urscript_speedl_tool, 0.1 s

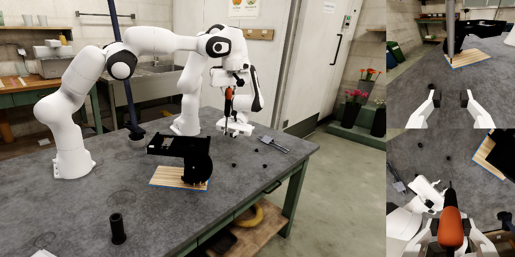R 175 283 1068, 0 100 -1, -93 0 -36, 34. L 204 522 1112, -50 17 -85, -86 2 51, 28. Camera 649, 1 41 91, 100 -2 0

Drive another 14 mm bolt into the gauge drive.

speedl(in_tool([-0.020, 0.114, -0.078, -0.04, 0.15, -0.16]), a=5) # right
rq_move(255) # right
speedl(in_tool([-0.019, -0.024, -0.060, -0.63, -0.34, 0.47]), a=5) # left
rq_move(61) # left
